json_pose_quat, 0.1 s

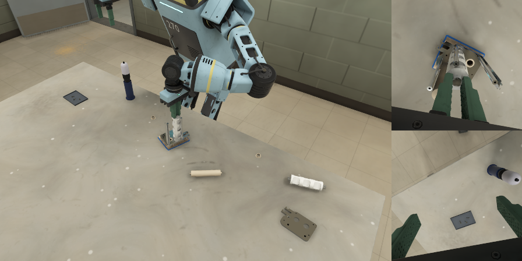R 358 -243 360, 0 0 -100, 0 100 0, 110. L 383 325 151, 0 -1 -100, 99 12 0, 13. Base. Camera 879 1043 853, -47 -57 -67, -77 64 0
{"right": {"position": [0.358, -0.243, 0.360], "rotation": [0.001, 0.000, -1.000, 0.000], "gripper": 0.110}, "left": {"position": [0.383, 0.325, 0.151], "rotation": [0.003, 0.664, 0.747, -0.002], "gripper": 0.013}, "base": [0.000, 0.000, 0.000]}

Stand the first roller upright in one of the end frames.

{"right": {"position": [0.358, -0.243, 0.361]}, "left": {"rotation": [0.001, 0.613, 0.790, -0.002], "gripper": 0.000}}
